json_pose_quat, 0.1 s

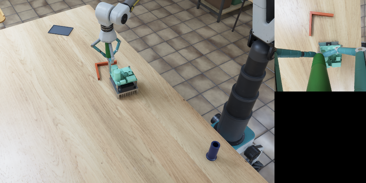R 581 -457 167, -2 -2 -100, -72 69 0, 21, tips 0 -18 165, 13 6 164, -16 7 165. Base. Camera 1096 591 1141, -38 -58 -72, -84 54 1
{"arm": {"position": [0.581, -0.457, 0.167], "rotation": [0.014, 0.393, -0.919, 0.003], "gripper": 0.021, "thumb": [0.000, -0.018, 0.165], "index": [0.013, 0.006, 0.164], "middle": [-0.016, 0.007, 0.165]}, "base": [0.000, 0.000, 0.000]}

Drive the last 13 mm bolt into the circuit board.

{"arm": {"position": [0.581, -0.457, 0.162], "rotation": [0.014, 0.389, -0.921, 0.003], "gripper": 0.006, "thumb": [0.000, 0.000, 0.154], "index": [-0.005, -0.005, 0.152], "middle": [0.005, -0.006, 0.149]}}
